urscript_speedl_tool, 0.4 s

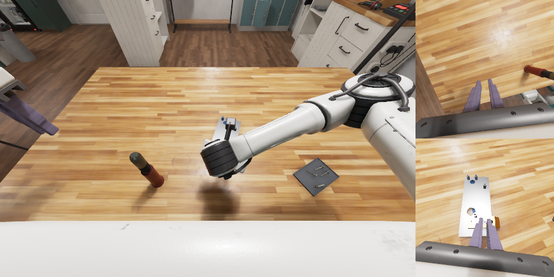R 76 467 256, 21 84 50, 90 4 -43, 11. L -442 295 238, 0 100 0, 99 0 -14, 20. Base. Head 0 55. Camera 527, 0 82 57, 100 0 0

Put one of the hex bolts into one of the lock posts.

speedl(in_tool([-0.012, 0.001, 0.019, 0.00, 0.00, 0.00]), a=5) # right
rq_move(253) # right
speedl(in_tool([0.000, 0.000, 0.000, 0.00, 0.00, 0.00]), a=5) # left
rq_move(215) # left
set_base([0.000, 0.000, 0.000])
set_head([0.00, 0.00])
